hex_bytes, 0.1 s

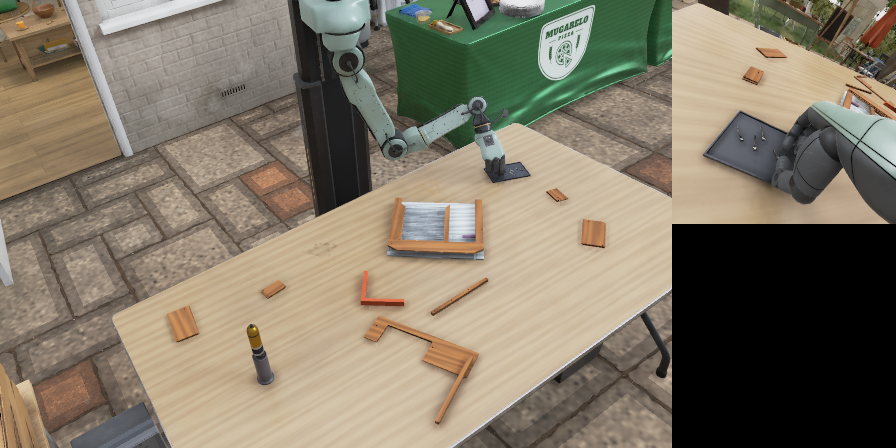R 491 1321 1882, 17 98 5, 9 3 -100, 4, tips 22 40 128, 24 73 131, 8 52 89, -14 49 80. Base. Camera 1331, -6 63 78, 100 10 0

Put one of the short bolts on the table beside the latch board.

82A800825800800800F7A800800800800800800800800800800800800800800800
